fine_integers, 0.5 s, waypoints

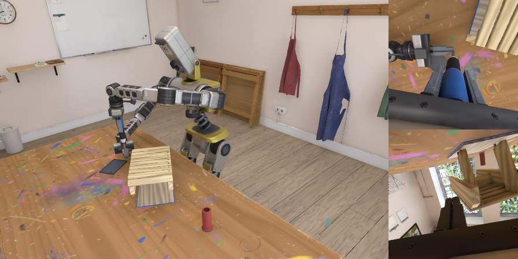R 466 -69 104, 32 94 -7, -95 32 0, 3. L 471 -59 277, 0 0 -100, 53 85 -1, 36. Base. Camera 992 1244 868, -55 -72 -42, -77 63 -6
46588,-6877,10414,-10058,14086,9366,253,47062,-5915,27741,-8586,-30203,75,3621,0,0,0

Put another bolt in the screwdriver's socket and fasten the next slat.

46567,-6868,10732,-10021,14000,9394,498,46891,-6036,27506,-8603,-30245,30,2621,-6,2,3
